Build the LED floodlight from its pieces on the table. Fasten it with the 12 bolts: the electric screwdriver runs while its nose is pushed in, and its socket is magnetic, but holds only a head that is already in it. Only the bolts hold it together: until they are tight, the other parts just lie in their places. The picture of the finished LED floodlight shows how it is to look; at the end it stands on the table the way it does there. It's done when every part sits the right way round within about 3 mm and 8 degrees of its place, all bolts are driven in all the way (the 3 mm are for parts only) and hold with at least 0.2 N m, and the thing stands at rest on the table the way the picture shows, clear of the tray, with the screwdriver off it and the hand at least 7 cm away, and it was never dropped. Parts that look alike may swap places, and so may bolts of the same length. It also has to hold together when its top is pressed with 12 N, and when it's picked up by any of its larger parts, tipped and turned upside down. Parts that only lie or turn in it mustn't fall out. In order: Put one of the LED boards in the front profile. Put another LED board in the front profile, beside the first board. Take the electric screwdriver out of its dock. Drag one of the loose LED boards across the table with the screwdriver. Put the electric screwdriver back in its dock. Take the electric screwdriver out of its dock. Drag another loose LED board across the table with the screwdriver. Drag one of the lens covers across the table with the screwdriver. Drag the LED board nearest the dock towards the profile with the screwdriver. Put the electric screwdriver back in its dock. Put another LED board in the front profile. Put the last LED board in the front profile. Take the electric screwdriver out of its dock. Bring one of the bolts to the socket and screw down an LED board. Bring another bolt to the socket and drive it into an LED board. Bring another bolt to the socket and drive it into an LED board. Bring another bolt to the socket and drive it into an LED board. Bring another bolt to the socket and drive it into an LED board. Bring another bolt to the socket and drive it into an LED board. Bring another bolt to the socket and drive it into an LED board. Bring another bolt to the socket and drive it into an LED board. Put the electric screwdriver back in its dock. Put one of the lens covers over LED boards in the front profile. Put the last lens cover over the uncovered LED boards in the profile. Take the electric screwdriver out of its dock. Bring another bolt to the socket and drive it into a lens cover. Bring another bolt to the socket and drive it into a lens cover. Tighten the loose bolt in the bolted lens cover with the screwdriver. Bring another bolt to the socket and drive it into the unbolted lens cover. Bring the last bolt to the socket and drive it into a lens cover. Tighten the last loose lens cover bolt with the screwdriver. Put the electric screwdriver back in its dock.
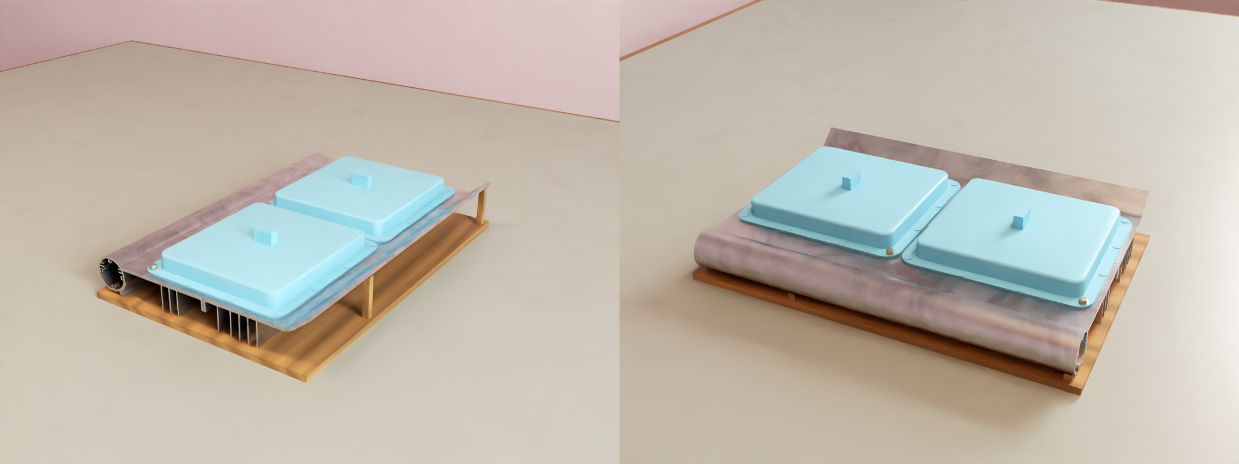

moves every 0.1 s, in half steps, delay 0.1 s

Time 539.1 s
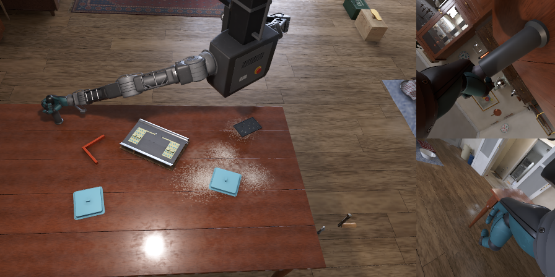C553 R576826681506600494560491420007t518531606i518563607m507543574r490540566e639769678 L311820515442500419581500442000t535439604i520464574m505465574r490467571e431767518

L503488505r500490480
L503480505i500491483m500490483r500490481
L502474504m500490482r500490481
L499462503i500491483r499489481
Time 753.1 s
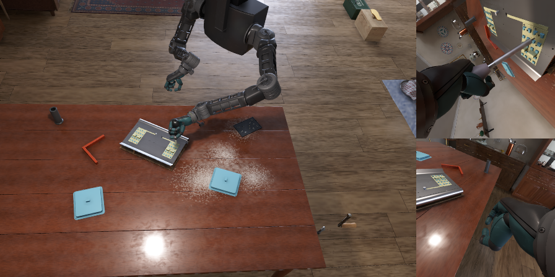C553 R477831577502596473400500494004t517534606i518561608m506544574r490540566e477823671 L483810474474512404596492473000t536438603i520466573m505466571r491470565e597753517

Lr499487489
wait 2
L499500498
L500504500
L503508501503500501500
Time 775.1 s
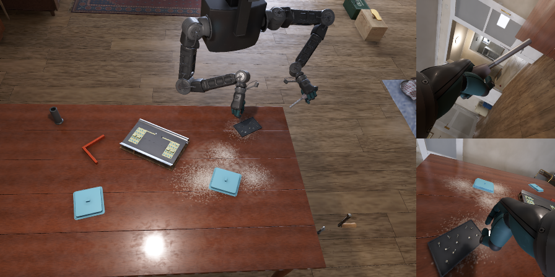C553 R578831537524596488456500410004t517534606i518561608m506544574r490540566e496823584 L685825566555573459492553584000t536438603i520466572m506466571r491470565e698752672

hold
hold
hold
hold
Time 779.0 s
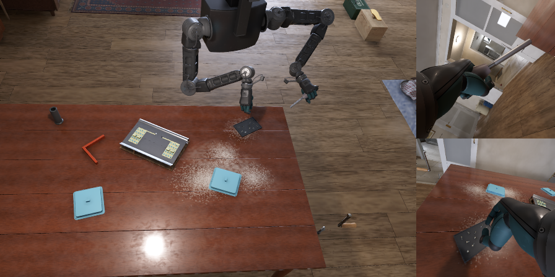C553 R593829544534593489469500405004t517534606i518561608m506544574r490540566e502823584 L686825567556573460492553584000t536437603i519466573m505466571r491470565e698752672

R471580493506506506500
R434574467504518512500e450500509
R422558456501522511500 Li503490484
R442546463502518508500
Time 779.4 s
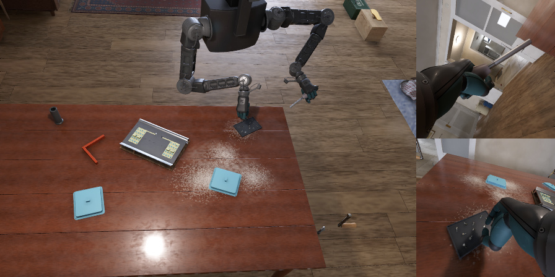C553 R582844539527596488460500408004t517534606i518561608m506544574r490540566e493823587 L685825567556573460492553584000t536438603i519466573m505466571r491470565e698752672

R471540479502510504500
R492526493
R497510499
hold
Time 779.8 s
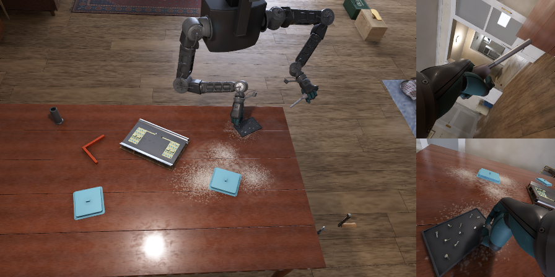C553 R578849537525596488456501410004t517534606i518561608m506544574r490540566e491823588 L685825567556573460492553584000t536438603i520466573m505466571r491470565e698752672

Lr499487489
hold
hold
hold
hold
Li502490484
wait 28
Lm501489485
hold
hold
hold
hold
R509506495
R522514490499502503500
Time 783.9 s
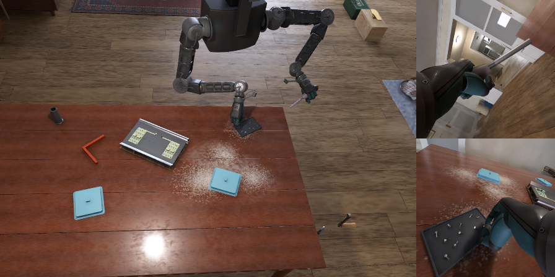C553 R578849536525596488456500410004t517534606i518561608m506544574r490540566e491823588 L685825567556573460492553584000t536438603i520466573m506466571r491470565e698752672

R527518490
R521518493 Lm500489484
R509518495
R504518498
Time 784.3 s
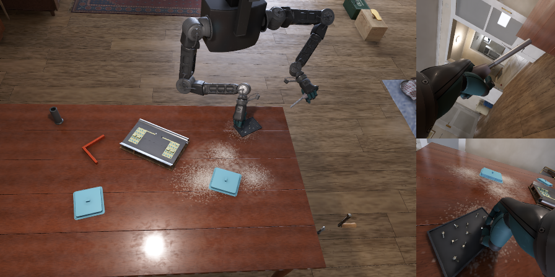C553 R583853535524596488455500411004t517534606i518561608m506544574r490540566e496824588 L686825567556573460492553584000t536438603i520466573m506466571r491470565e698752672

R502514499
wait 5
Rt501499502
Rt500504501i500495500 Lr499487488
hold
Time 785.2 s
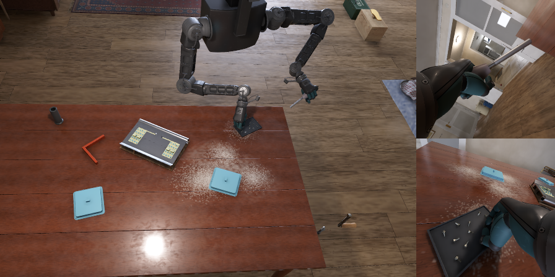C553 R583855534524596487455500411003t517534606i518560608m506544574r490540566e496824588 L685825567556573460492553584000t536438603i520466573m506466571r491470565e698752672

Ri501495500
Ri501495500
Rt500501500
Rt500497500i499500500 Lm500489485
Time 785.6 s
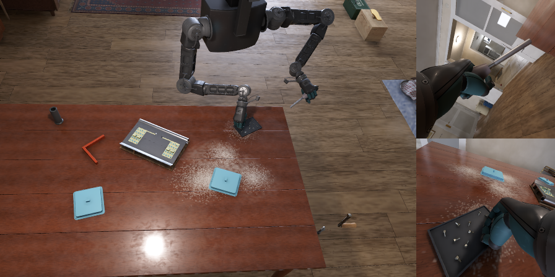C553 R583855534524596487455500411000t518538606i519554608m506544574r490540566e496824588 L685825567556573460492553584000t536438603i520466573m506466571r491470565e698752672

Rt500501499i500498499m500500499r500500499
Ri500497499m500500497r500500497
R500502500
R500498500m500500497r500500497e496498493
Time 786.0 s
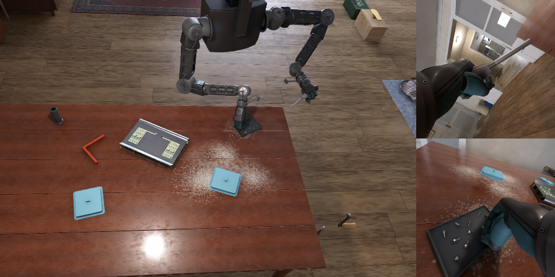C553 R583855534524596487455499411000t518538605i519552607m506544572r490540564e496824588 L685825567556573460492553584000t536438603i520466573m506466571r491470565e698752672

R498492501t500502499m500500497r500500497 Li501491484r498487489
R498482501t500503499m500500497r500500497
R500478500m500500497r500501498
R500480500m500500497r500501498
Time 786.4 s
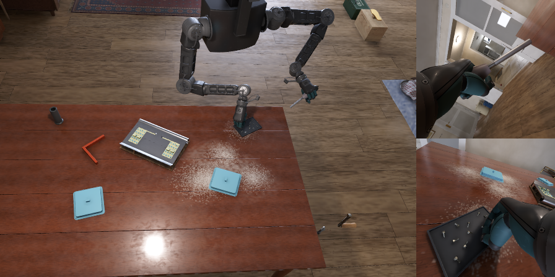C553 R583853535524596488455500411000t518538605i519551607m507544569r490540561e496824587 L685825567556573460492553584000t536437603i519466573m505466571r491470565e698752672

R499486498
R500492500r500501499
Li502491484
Lr499487489
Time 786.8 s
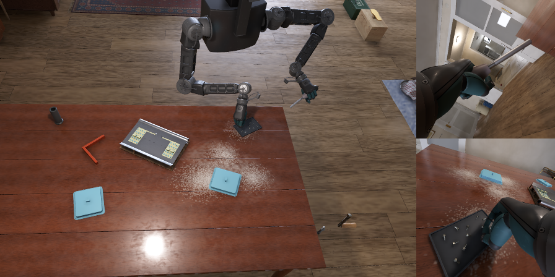C553 R583850534524596488455500411000t518538606i519551607m507544566r490542559e496824587 L685825567556573460492553584000t536437603i519466573m505466571r491470565e698752672

R500500500
hold
hold
hold
hold
hold
Lm500489484
hold
Li503491484
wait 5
Ri501497498
Li502491484
Lr499486489
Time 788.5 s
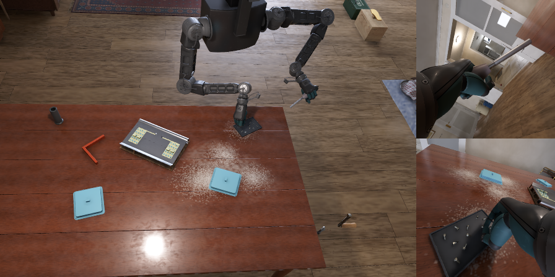C553 R583850534524596488455500411000t518538606i519551607m507544566r490542559e496823587 L685825567556573460492553584000t536438603i520466573m505466571r491470565e698752672

hold
hold
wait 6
Rt501502499
hold
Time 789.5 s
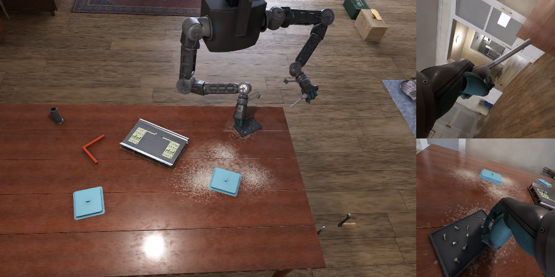C553 R583850534524596488455500411000t518538606i520551607m507544566r490542559e496824587 L685825567556573460492553584000t536438603i520466573m505466571r491470565e698752672

hold
hold
Lr499487489
hold
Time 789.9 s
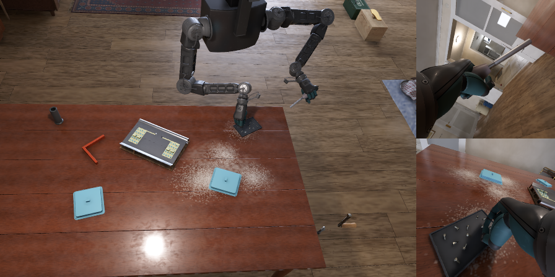C553 R583850534524596488455500411000t518538606i520551607m507544566r490542559e496823587 L685825567556573460492553584000t536438603i520466573m505466571r491470565e698752672

R502492499
R504472500
R519454501500494500500 L499496498
R549444503500478500500e533492468
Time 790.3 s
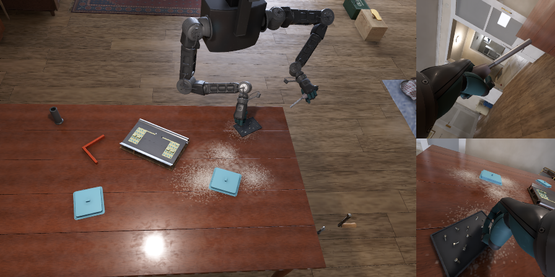C553 R583846535524596488456500410000t518538606i520551607m507544566r490542559e498823586 L685825567556573460492553584000t536438603i520466573m505466571r491470565e698752672

R579446507503462501500
R598462513502452504500
R606478520502446508500 Li501491484
R611488524499440512500e560474460
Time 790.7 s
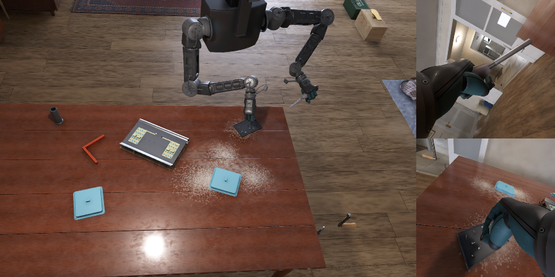C553 R601837537524597496483500401000t518538606i520551607m507544566r490542559e510820578 L685824566556573460492553584000t536438603i520466573m505466571r491470565e698752672

R609486525497434515500
R604478523495430521500
R590474519493432524500i500498499
R567478511492446523500e552458458
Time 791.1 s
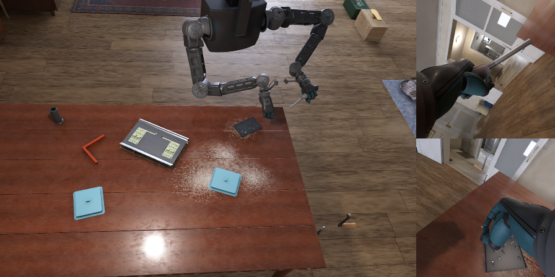C553 R620834542513599502526499403000t518538606i520551607m507544566r490542559e521815571 L685825566556573460492553584000t536437603i519466573m505466571r491470565e698752672

R540486503493464517500e531462461
R515494499 Li502491484
R504498500500496500500
hold
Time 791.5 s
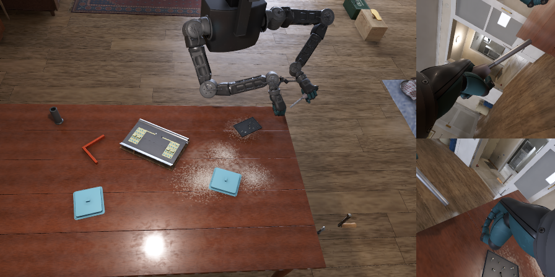C553 R630830543500600499552499415000t518538606i519551607m507544566r490542559e529807564 L685824566556573460492553584000t536437603i519466573m505466571r491470565e698752672

hold
R499500498500500500500 Lr498487488
hold
hold
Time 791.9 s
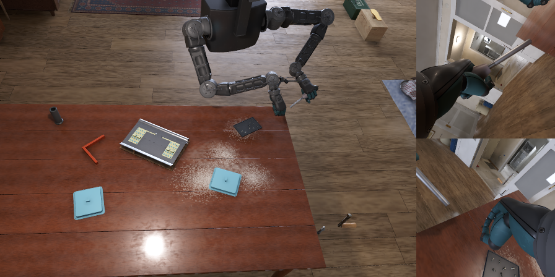C553 R630831543500600499552500415000t518538606i519551607m507544566r490542559e529807564 L685825566556573460492553584000t536437603i519466573m505466571r491470565e698752672

hold
hold
B500500496
B499500488
Li503491484 B499500478
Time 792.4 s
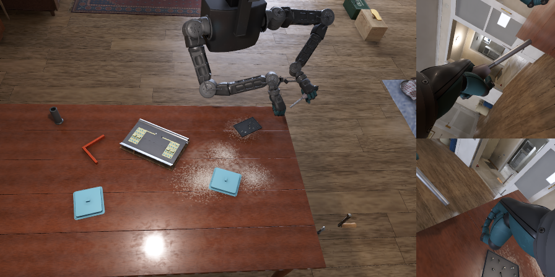C553 R629831543500600499551500414000t518538606i519551607m507544566r490542559e528807564 L685825565555573459493553584000t536437603i519466573m505466571r491470565e698752671

B499500468
B499500459
Lm501488485 B498501451
Lr499486489 B498501444
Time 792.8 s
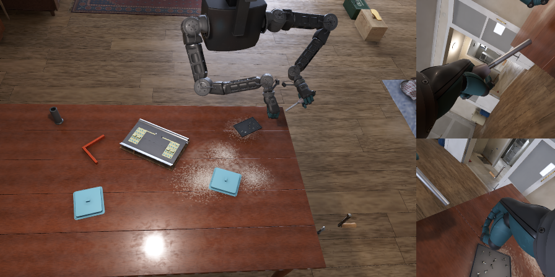C553 R618830536500600499542499409000t518538606i519551607m507544566r490542559e521807567 L676825553551573454501553585000t536438603i520466573m505466571r491470565e700752659

B498500437
B497500431
B497500426
B497500422
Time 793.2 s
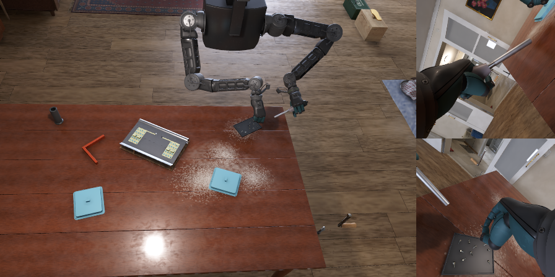C553 R597830527500600499524499403000t518538606i519551607m507544566r490542559e508807576 L657825533541573445518553583000t536438603i520466573m506466571r491470565e701752634

Li502491483 B497500420
Lm500489485 B497500419
B497499418
B497499419
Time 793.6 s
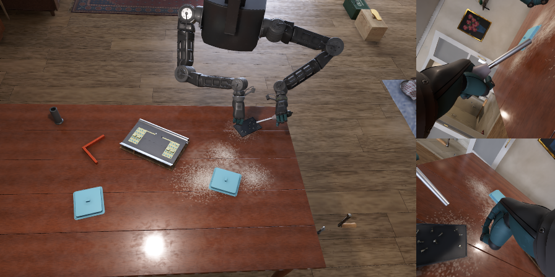C553 R565830522500600500497500400000t518538606i519551607m507544566r490542559e491807595 L624825511524573436540553575000t536438603i520466572m506466571r491470565e692752593

B496499421
B497499424
B497499428
Lm500489484 B498499434
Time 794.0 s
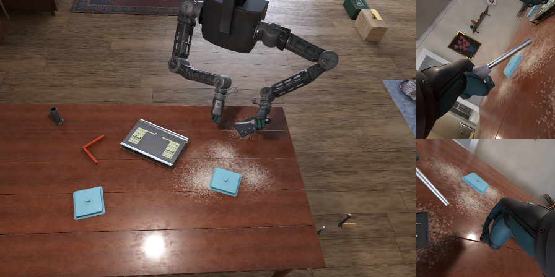C553 R537831525500600500474500403000t518538606i520551607m507544566r490542559e482807613 L592825501509573432556553564000t536438603i520466572m506466571r491470565e677752565

B498498440
B498499447
B499499455
B500499464
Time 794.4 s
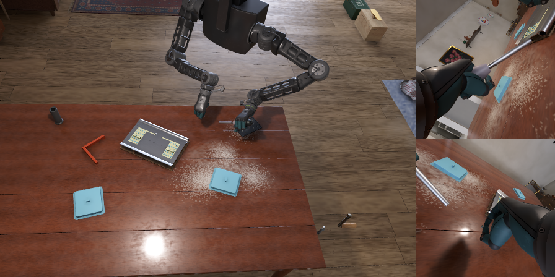C553 R519831531500600500460500408000t518538606i520551607m507544566r490542559e478807624 L570825499499573431564553555000t536438603i520466572m506466571r491470565e665752551

B499500473
B499500482
Li501490484
Lm499489485
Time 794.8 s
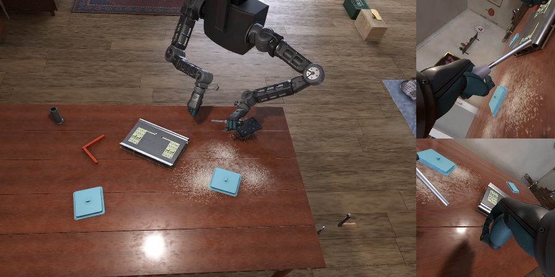C553 R511831534500600500454500411000t518538606i520551607m507544566r490542559e476807632 L559825498494573432568553550000t536437603i519466572m506466571r491470565e656752542

hold
Lr499487489
hold
hold
